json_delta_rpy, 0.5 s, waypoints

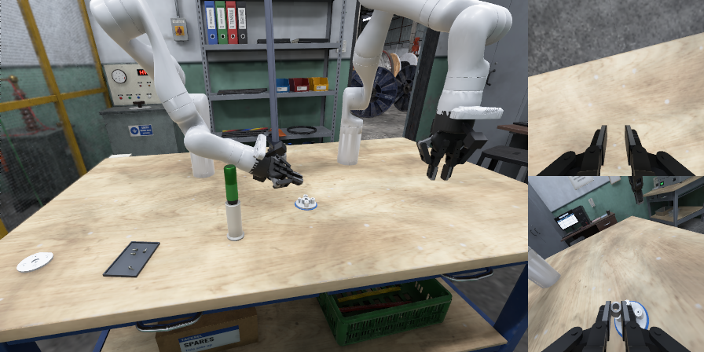R 397 -20 100, -1 89 -46, 91 -19 -38, 13. L 579 300 171, 0 0 -100, -24 -97 0, 24. Camera 1072 -216 415, -91 13 -40, 16 99 -2

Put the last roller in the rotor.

{"right": {"position": {"x": 1.0, "y": -1.2, "z": -38.3}, "rotation": {"roll": 0.2, "pitch": 1.6, "yaw": -0.3}, "grip": 0.00}, "left": {"position": {"x": -0.2, "y": 0.1, "z": 0.3}}}
